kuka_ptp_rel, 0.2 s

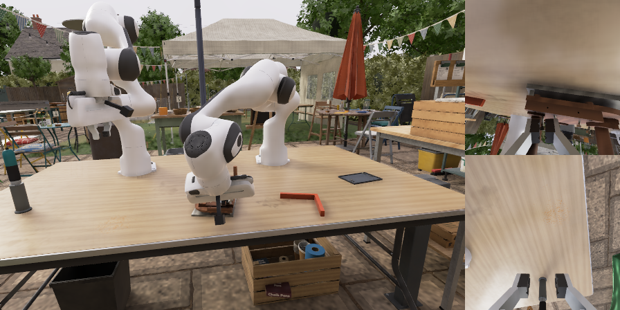R joints 26 -11 -22 140 -5 50 -66, 520 -329 271, 0 0 -100, 96 -28 0, 30. L joints 17 64 22 63 -15 94 -153, 592 32 47, -54 26 -80, -24 -96 -15, 6. Camera 1301 -38 380, -96 13 -25, 14 99 -3

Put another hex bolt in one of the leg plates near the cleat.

L: GRIP(21.1)
